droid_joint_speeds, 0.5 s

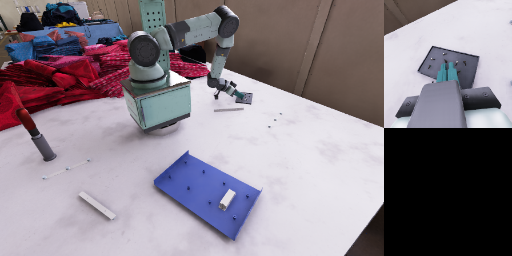R joints -76 74 22 109 27 -66 -22, 33 540 22, 33 76 -55, 92 -40 0, 6. Camera 772 -308 553, -69 44 -58, 56 83 -3

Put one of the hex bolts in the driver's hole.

[0.12, -0.18, 0.06, 0.22, -0.01, 0.01, 0.10, 0.96]
